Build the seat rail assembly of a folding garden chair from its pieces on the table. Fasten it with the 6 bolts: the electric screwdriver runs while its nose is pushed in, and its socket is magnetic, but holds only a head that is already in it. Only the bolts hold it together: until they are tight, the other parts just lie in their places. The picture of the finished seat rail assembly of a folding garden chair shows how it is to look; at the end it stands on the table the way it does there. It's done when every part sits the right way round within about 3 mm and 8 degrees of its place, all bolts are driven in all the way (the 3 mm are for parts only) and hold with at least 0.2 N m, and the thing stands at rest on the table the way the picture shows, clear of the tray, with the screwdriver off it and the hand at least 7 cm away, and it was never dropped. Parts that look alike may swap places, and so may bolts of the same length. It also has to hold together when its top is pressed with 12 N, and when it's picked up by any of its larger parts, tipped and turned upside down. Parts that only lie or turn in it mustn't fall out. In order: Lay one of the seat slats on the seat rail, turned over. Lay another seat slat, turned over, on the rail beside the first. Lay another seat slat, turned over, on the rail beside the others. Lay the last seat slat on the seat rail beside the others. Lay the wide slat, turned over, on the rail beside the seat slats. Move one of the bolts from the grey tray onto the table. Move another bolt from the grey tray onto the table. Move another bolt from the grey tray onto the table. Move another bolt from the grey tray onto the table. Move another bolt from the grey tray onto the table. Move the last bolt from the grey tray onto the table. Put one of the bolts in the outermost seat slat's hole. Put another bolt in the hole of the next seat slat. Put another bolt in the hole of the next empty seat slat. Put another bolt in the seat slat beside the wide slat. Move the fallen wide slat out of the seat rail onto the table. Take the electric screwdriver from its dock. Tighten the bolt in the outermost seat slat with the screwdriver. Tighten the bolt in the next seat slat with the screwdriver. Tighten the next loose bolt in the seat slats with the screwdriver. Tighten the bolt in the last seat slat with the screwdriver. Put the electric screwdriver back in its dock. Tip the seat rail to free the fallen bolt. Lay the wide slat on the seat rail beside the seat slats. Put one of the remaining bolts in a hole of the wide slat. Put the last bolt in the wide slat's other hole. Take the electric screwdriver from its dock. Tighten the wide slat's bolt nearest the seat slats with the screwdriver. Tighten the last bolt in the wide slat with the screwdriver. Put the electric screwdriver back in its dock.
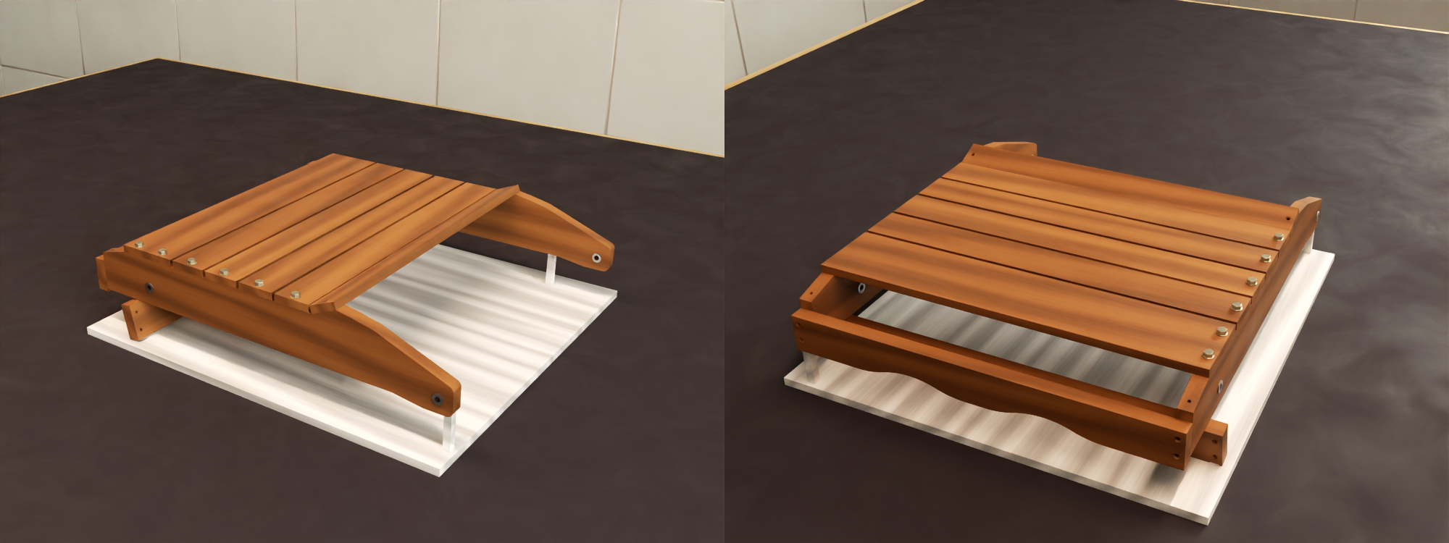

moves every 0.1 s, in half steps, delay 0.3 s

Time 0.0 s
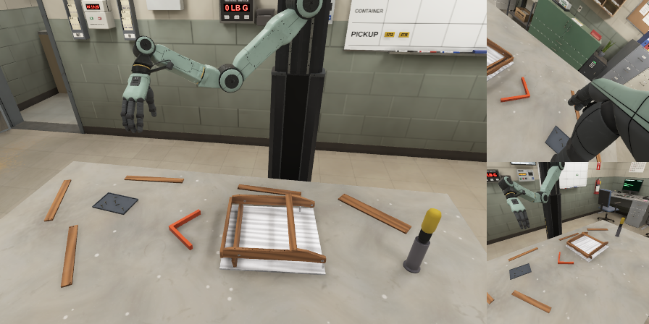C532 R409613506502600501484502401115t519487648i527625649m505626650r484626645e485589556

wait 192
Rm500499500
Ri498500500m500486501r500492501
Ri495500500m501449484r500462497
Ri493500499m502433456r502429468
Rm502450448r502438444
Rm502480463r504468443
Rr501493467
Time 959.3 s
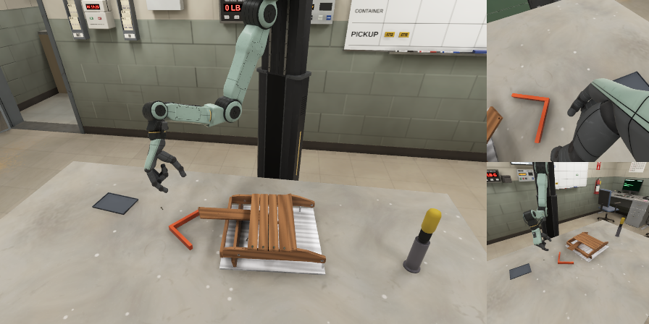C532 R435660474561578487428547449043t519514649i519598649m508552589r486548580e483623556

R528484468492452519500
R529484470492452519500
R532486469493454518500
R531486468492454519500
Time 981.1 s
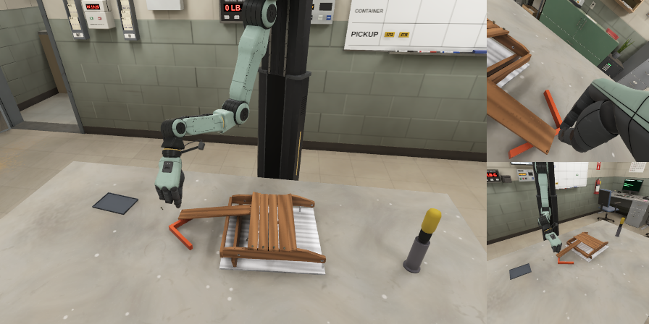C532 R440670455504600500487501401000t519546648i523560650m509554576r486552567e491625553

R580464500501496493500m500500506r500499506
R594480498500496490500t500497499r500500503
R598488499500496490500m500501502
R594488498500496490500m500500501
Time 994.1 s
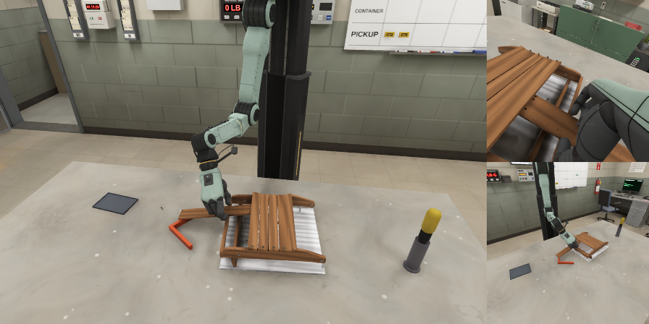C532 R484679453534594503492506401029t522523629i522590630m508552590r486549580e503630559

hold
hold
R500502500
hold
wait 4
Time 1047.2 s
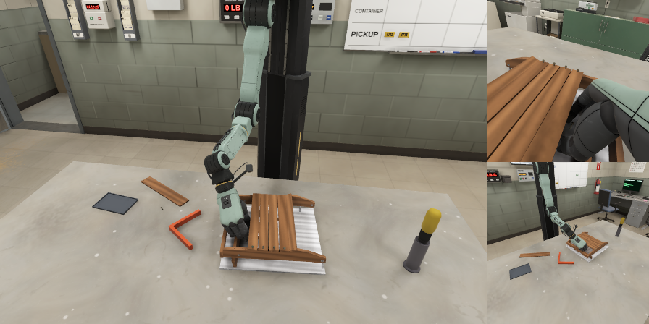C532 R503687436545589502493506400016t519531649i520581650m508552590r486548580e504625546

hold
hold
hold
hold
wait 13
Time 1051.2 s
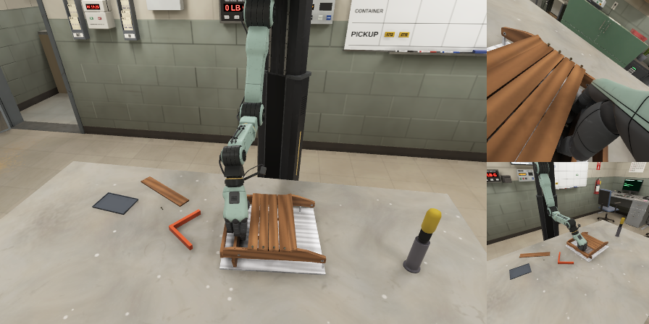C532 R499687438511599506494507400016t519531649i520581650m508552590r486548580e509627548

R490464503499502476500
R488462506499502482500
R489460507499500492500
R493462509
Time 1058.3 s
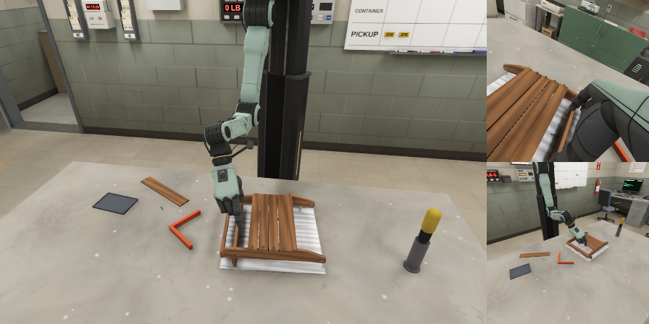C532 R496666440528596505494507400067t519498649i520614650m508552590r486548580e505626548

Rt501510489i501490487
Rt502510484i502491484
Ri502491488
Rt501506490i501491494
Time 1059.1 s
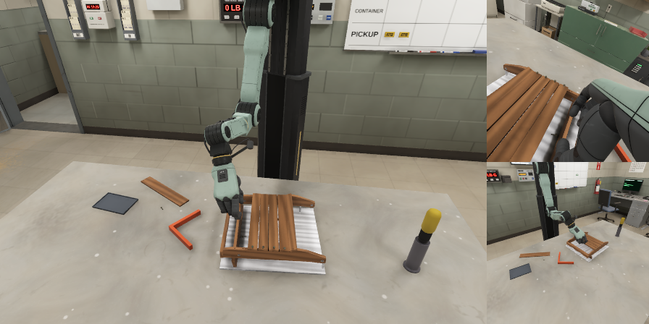C532 R496666440528596505494507400027t522523630i522585631m508552590r486548580e505626548

Rt501506500i501495500
Rt500507500
Rt500499500i500497499
Rt500504497i501491496m500500497r500501497
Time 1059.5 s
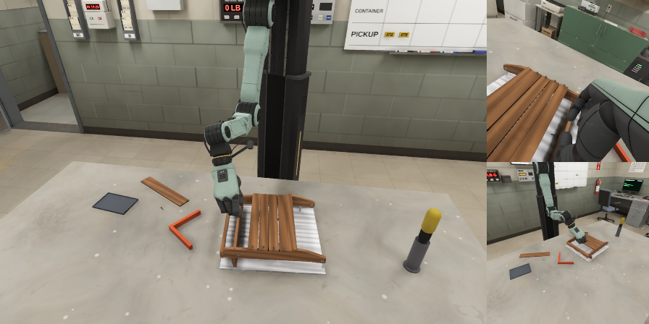C532 R496666440528596505494507400012t522533629i523576631m508552590r486548580e505626548

Rt502511494i503485492m500500496r500500496
Rt502517492i503483491m500500496
Rt502513495i502491495m500500496r500500497
Rt499495505i497512506m500500504r500500503
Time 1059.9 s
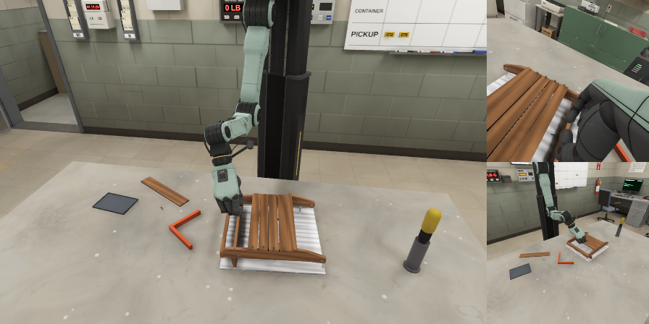C532 R496666440528596505494507400003t522538627i525568628m508552588r486549578e505626548

Rt499494504
Rt499494504
Ri498503501
hold
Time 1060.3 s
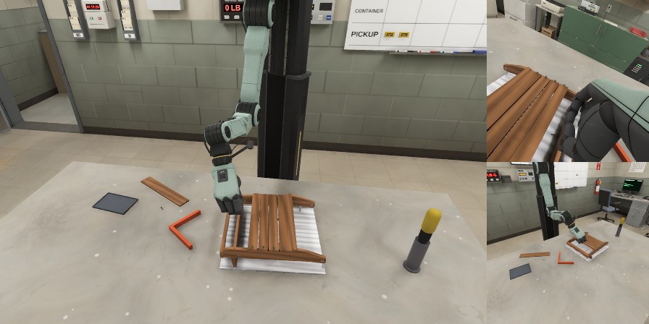C532 R496666440528596505494507400000t523546625i527562626m508552585r486548576e505626548

hold
R501502498
R501512493496500502500
R503522487490500503500
R505532484488500503500
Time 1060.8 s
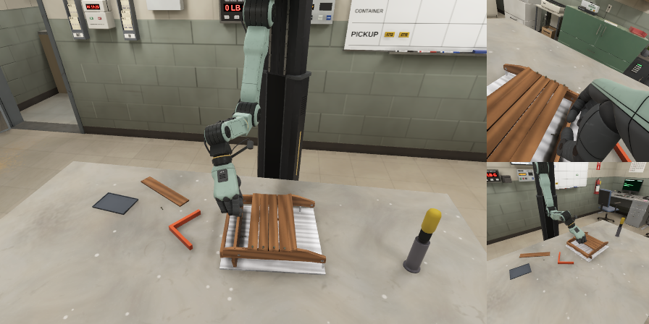C532 R496666440528596505494507400003t522540629i524572630m508552590r486548579e505626548

R507538485489500504500
R506538489
R507538495
R504536498499500502500
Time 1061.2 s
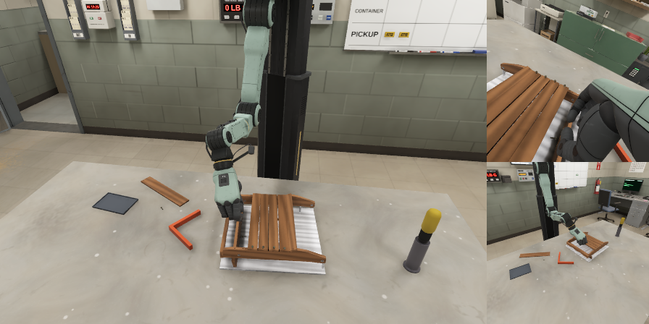C532 R496671437527596500494501400003t522540629i524572630m508552590r486548579e506627549

R503532500498500503500
R503526500498502506500
R504524501499502507500
R504520501501500506500
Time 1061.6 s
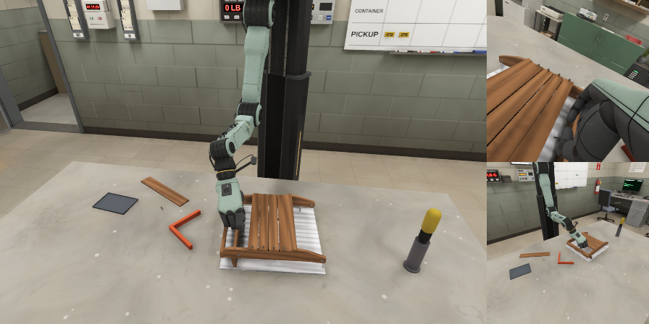C532 R498679435526597498494499400003t522540629i524572630m508552590r486548579e506627550

R503518500501500506500
R502516501499500507500
R502516501501500506500
R500514500501500506500
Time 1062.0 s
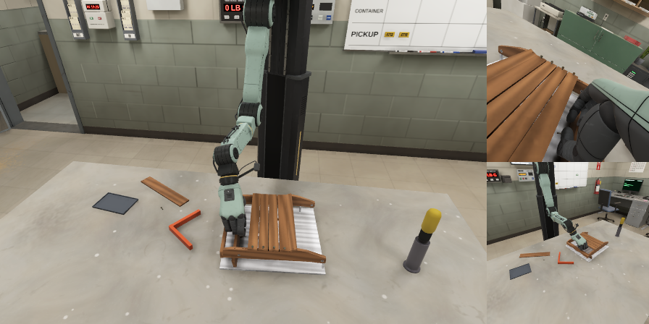C532 R498684435522598497494498400003t522540629i524572630m508552590r486548579e507627550

R501512498501500506500
R502510501
R502508501500502503500
R500504500
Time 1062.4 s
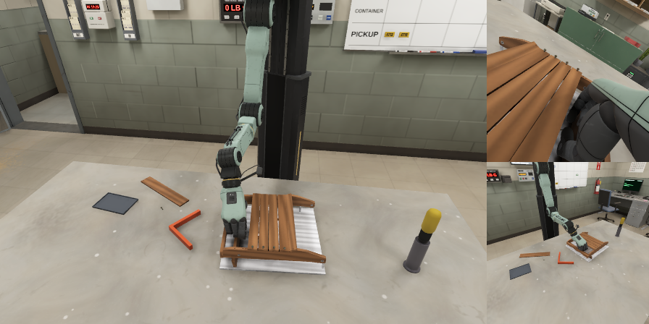C532 R498688435517598497494498400003t522540629i524572630m508552590r486548579e508628551

hold
hold
hold
hold
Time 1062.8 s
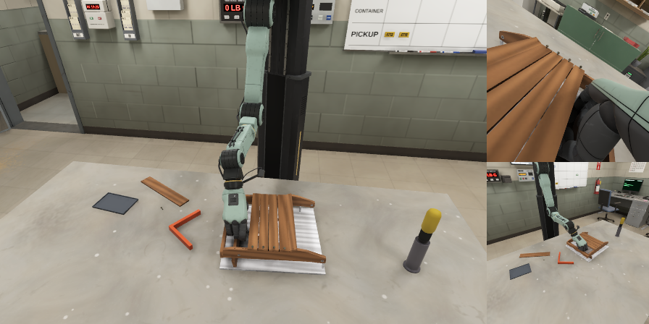C532 R499690435514599497493498400003t522540629i524572630m508552590r486548579e509628551

hold
hold
hold
hold
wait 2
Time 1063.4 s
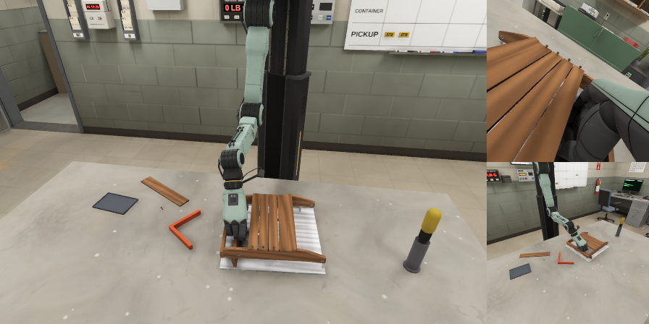C532 R498689435514599497493498400003t522540629i524572630m508552590r486548579e509628551

hold
hold
hold
hold
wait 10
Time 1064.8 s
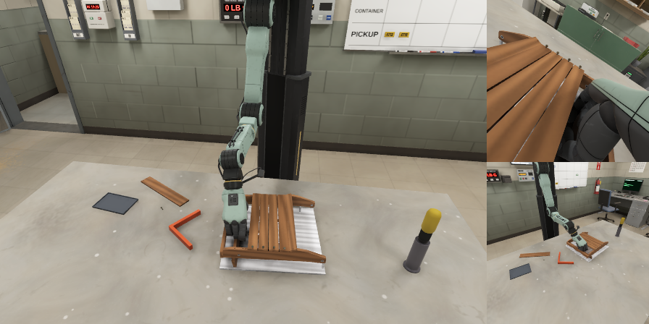C532 R498690435514599497493498400003t522540629i524572630m508552590r486548579e509628551

hold
hold
hold
hold
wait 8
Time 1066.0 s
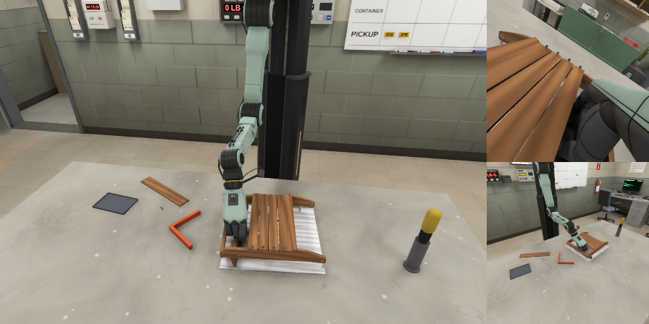C532 R498689435514599497493498400003t522540629i524572630m508552590r486548579e509628551

hold
R500502500
R500504500
R500506500500500503500
R500506500
R500508500502500501500
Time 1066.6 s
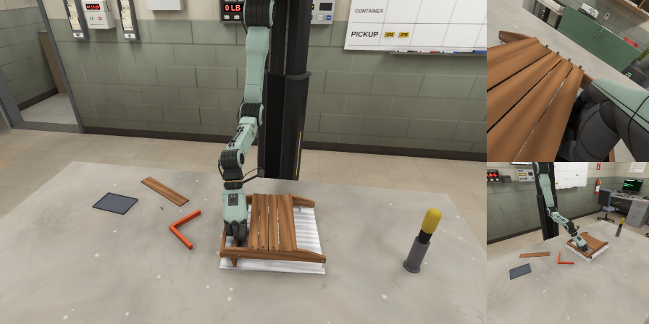C532 R499690435514599497493498400003t522540629i524572630m508552590r486548579e509628551

R500510500
R500512500
R500510500504500501500
R500510500
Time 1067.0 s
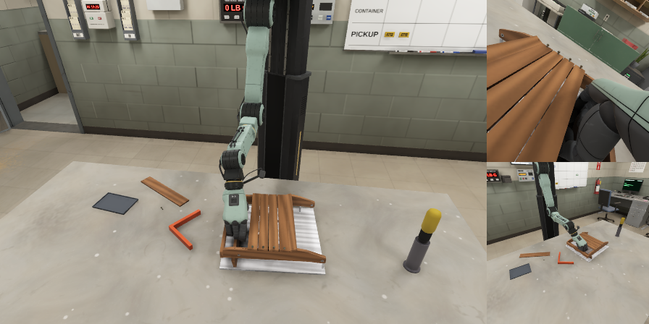C532 R498690435512599496494497400003t522540629i524572630m508552590r486548579e509628551

hold
R500508500
hold
hold
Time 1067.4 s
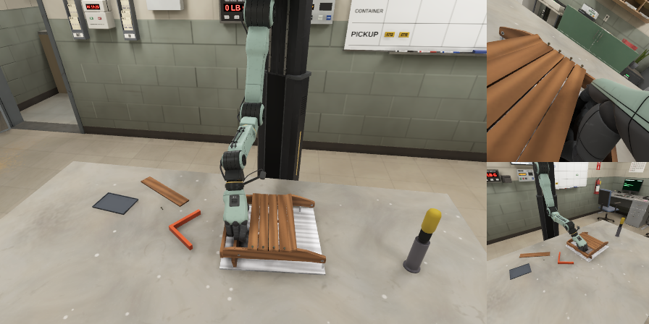C532 R499691435511599496494497400003t522540629i524572630m508552589r486548579e509628551

R500510503504500498500
R500508500
R499512502
hold
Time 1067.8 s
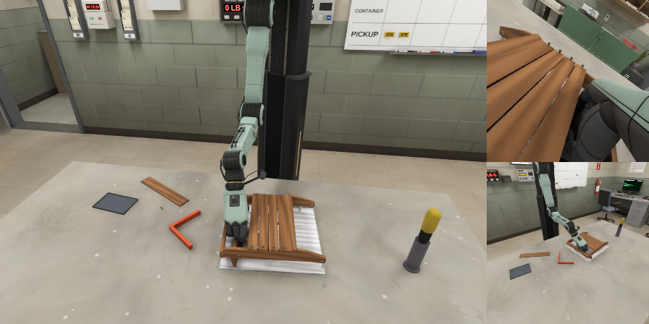C532 R499691435511599497494497400003t522540629i524572630m508552589r486548579e509628551

R499514502
R499514502
R500504497501500498500t500501500
R500500497
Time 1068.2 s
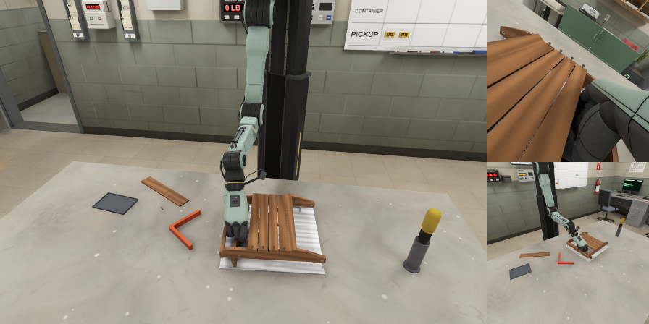C532 R499691435511599497494497400003t522540629i524572630m508552589r486548579e509628551

hold
hold
hold
R500504500
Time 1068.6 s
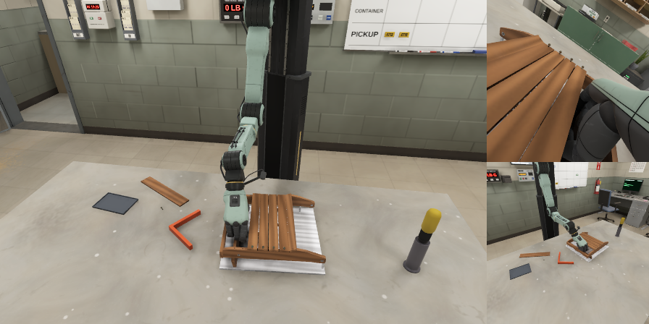C532 R499690434511599496494496400002t522541629i524572630m508552590r486548579e510628551

hold
hold
hold
hold
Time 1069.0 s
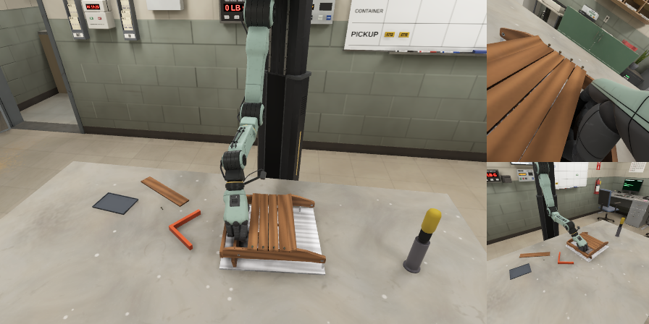C532 R499690434511599496494496400002t522541629i524572630m508552590r486548579e510628551

hold
hold
hold
hold
